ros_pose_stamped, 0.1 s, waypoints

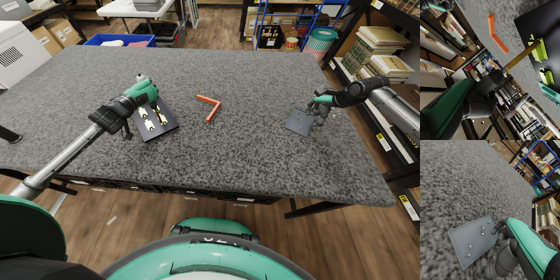R 586 -364 43, -18 0 -98, 98 0 -18, 40, tips 15 9 115, 15 84 116, 6 44 74, -10 40 66, -21 39 59. L 580 301 182, 90 44 -7, -43 90 11, 0, tips 34 -64 103, 20 -39 66, 5 -38 66, -9 -34 62, -22 -32 59. Base. Camera 135 8 509, 55 7 -83, 10 -99 -2
right_pose: {position: {x: 0.5858, y: -0.3643, z: 0.0427}, orientation: {x: -0.703, y: -0.706, z: 0.063, w: 0.063}}
right_gripper: {position: 0.0396}
right_thumb: {thumb_x: 0.0153, thumb_y: 0.0094, thumb_z: 0.1154}
right_index: {index_x: 0.0150, index_y: 0.0841, index_z: 0.1160}
right_middle: {middle_x: 0.0061, middle_y: 0.0439, middle_z: 0.0741}
right_ring: {ring_x: -0.0098, ring_y: 0.0405, ring_z: 0.0664}
right_little: {little_x: -0.0210, little_y: 0.0388, little_z: 0.0594}
left_pose: {position: {x: 0.5796, y: 0.3010, z: 0.1825}, orientation: {x: -0.123, y: 0.720, z: 0.191, w: 0.656}}
left_gripper: {position: 0.0000}
left_thumb: {thumb_x: 0.0345, thumb_y: -0.0643, thumb_z: 0.1027}
left_index: {index_x: 0.0202, index_y: -0.0393, index_z: 0.0659}
left_middle: {middle_x: 0.0054, middle_y: -0.0381, middle_z: 0.0660}
left_ring: {ring_x: -0.0094, ring_y: -0.0340, ring_z: 0.0617}
left_little: {little_x: -0.0223, little_y: -0.0323, little_z: 0.0589}
base: {forward: 0.0000, left: 0.0000, turn_left: 0.000}

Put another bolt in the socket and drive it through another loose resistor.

right_pose: {position: {x: 0.5861, y: -0.3634, z: 0.0429}, orientation: {x: -0.703, y: -0.706, z: 0.062, w: 0.063}}
right_gripper: {position: 0.0398}
right_thumb: {thumb_x: 0.0150, thumb_y: 0.0098, thumb_z: 0.1146}
right_index: {index_x: 0.0150, index_y: 0.0843, index_z: 0.1160}
right_middle: {middle_x: 0.0064, middle_y: 0.0437, middle_z: 0.0738}
right_ring: {ring_x: -0.0099, ring_y: 0.0406, ring_z: 0.0659}
right_little: {little_x: -0.0208, little_y: 0.0387, little_z: 0.0594}
left_pose: {position: {x: 0.5813, y: 0.3018, z: 0.1781}, orientation: {x: -0.123, y: 0.720, z: 0.192, w: 0.656}}
left_thumb: {thumb_x: 0.0340, thumb_y: -0.0653, thumb_z: 0.1020}
left_index: {index_x: 0.0208, index_y: -0.0472, index_z: 0.0579}
left_middle: {middle_x: 0.0055, middle_y: -0.0453, middle_z: 0.0588}
left_ring: {ring_x: -0.0095, ring_y: -0.0419, ring_z: 0.0547}
left_little: {little_x: -0.0228, little_y: -0.0415, little_z: 0.0468}
base: {forward: 0.0002, left: -0.0006, turn_left: 0.000}
